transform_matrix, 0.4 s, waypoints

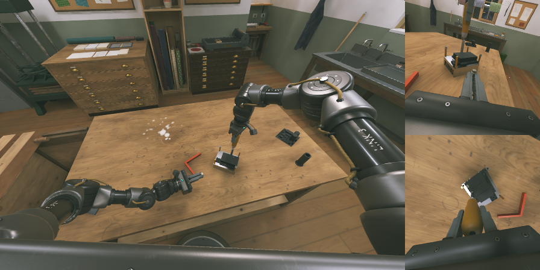R 622 -166 222, 1 1 -100, -74 67 0, 34. L 451 24 108, 47 -87 -15, -88 -47 0, 4. Base. Camera 129 3 803, 66 2 -75, 3 -100 0
right matrix: -0.668 -0.744 0.007 0.622 -0.744 0.668 0.007 -0.166 -0.010 -0.001 -1.000 0.222; gripper: 0.034
left matrix: 0.074 -0.882 0.465 0.451 -0.134 -0.471 -0.872 0.024 0.988 0.002 -0.153 0.108; gripper: 0.004
base: 0.000 0.000 0.000

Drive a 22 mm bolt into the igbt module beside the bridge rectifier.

right matrix: -0.668 -0.744 0.009 0.597 -0.744 0.668 0.006 -0.137 -0.010 -0.003 -1.000 0.265; gripper: 0.000
left matrix: 0.074 -0.882 0.466 0.451 -0.134 -0.471 -0.872 0.024 0.988 0.002 -0.153 0.108; gripper: 0.000
